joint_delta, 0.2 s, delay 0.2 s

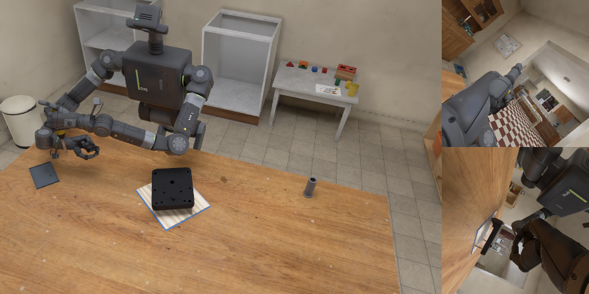R joints 33 41 -30 89 128 -84 -164, 432 -116 142, 38 90 -20, -92 39 1, 0, tips 17 39 107, 19 51 108, 7 45 63, -10 43 56, -22 41 51. L joints 58 -1 -55 87 59 -14 75, 472 -254 388, -27 -95 14, -95 24 -20, 0, tips 68 -94 79, 21 -34 68, 6 -30 60, -11 -25 55, -29 -43 71. Torso joints 265. Base. Camera 1317 625 1126, -75 -17 -65, -27 96 7

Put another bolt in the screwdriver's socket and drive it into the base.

R500500500502500501501500t503521486i505480484m500500500r500499500l501500500 L388495580624295399594501t496498500i500499495m500497497r500497496l500500499
